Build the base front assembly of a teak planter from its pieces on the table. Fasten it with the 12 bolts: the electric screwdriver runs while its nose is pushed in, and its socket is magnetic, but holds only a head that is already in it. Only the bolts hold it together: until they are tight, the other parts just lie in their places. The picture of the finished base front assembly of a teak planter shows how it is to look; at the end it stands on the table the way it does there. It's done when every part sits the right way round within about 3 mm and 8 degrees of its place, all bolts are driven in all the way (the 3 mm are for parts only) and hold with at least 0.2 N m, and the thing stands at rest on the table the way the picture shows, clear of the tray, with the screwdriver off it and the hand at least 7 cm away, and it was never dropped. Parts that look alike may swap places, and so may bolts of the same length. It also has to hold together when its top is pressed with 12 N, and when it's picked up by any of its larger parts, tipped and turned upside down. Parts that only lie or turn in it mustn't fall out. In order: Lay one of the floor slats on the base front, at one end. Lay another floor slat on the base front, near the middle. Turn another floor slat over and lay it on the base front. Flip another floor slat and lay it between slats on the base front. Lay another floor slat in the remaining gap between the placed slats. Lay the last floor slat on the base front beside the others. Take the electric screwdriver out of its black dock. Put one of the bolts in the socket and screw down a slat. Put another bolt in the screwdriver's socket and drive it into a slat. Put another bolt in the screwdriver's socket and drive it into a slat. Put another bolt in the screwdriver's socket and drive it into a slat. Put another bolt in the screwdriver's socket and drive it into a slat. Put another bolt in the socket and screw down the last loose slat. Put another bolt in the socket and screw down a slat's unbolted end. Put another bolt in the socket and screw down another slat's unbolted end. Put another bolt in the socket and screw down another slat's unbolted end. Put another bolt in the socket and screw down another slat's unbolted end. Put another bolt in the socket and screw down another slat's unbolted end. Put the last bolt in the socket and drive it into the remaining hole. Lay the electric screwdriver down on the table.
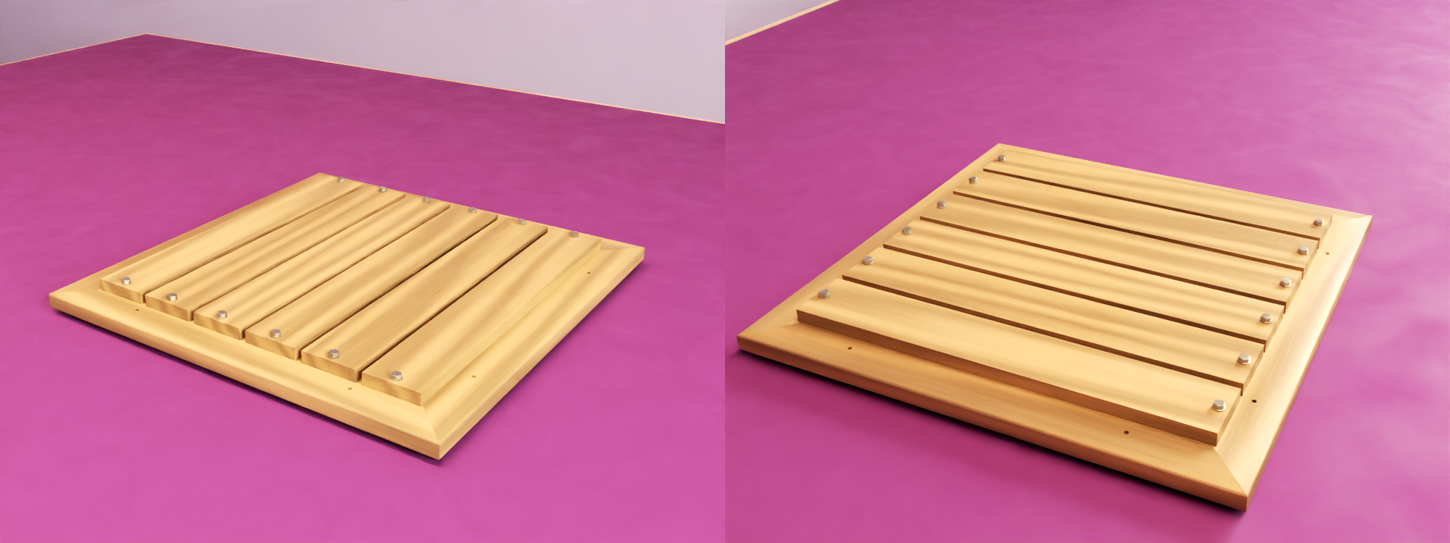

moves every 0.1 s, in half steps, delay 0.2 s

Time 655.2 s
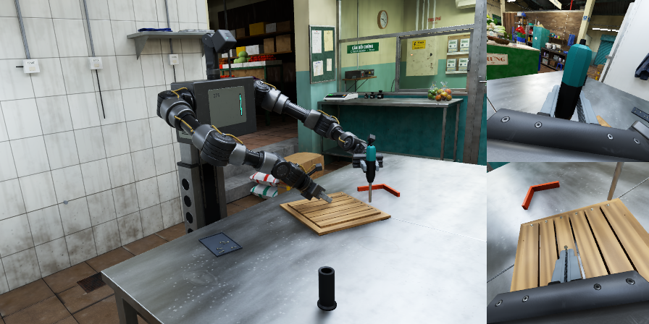C514 R577630593573563525533500406002e472561551 L606592571482501402402500518032e597574700

R464488499507500481500 L402466522
R458488498507498477500 L403468524
R451486498510498472500 L403468524
R446484496511500469500 L403468524
R444482494511500469500 L404468521
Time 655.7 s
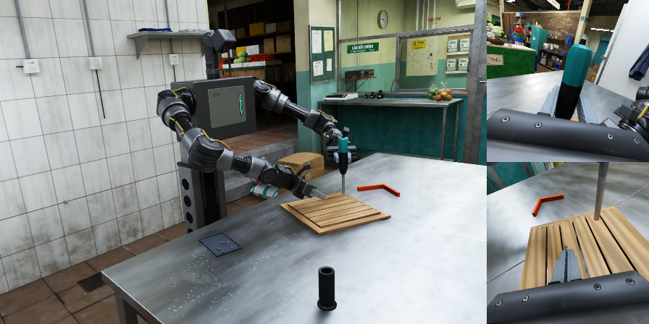C514 R569626593582549529533500406002e457567546 L582584577482501402402500518032e597575709

R444482494511500469500 L402466522
R446482496510500470500 L402466522
R451484498508500472500 L408470522
R461488497507500477500 L422478518
R468490497507500481500 L440492514
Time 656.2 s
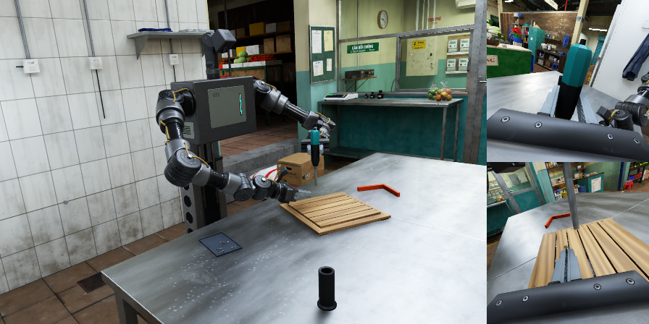C514 R556622591591526532533500406002e441575545 L559577582482501402402500518032e595578709

R476492497504500486500 L463510509
R483494499503500491500 L485524505
R490498501 L496522501
L501512502
R500498500
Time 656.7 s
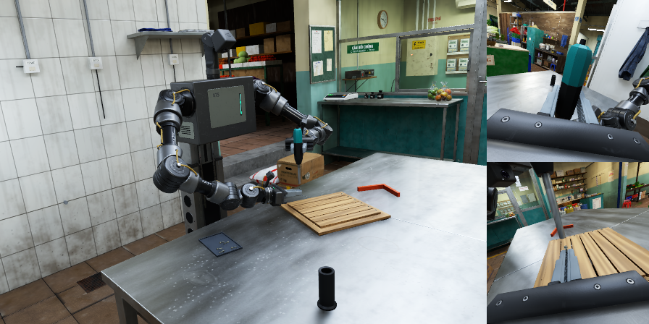C514 R548619590594511533533500406002e432580547 L546578585481501402402500519032e591585708

R500498500
hold
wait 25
L498502501
L498504501
L498506501
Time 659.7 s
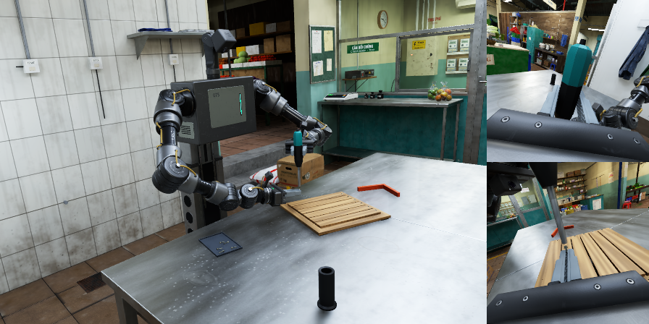C514 R548619590594511533533500406002e432580547 L546578585481501402402500519032e591585709

L500504500
L500504500
L500502500
hold
hold
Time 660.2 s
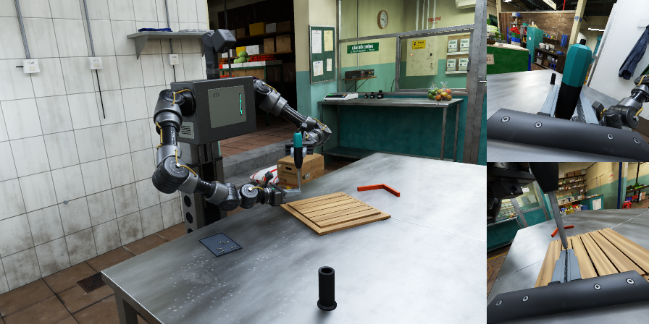C514 R548619590594511533533500406002e432580547 L546580585481501402402500519032e590586709

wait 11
L498500501
L498504501
L498508501e502500499
L500512500
L500514500
L500514500
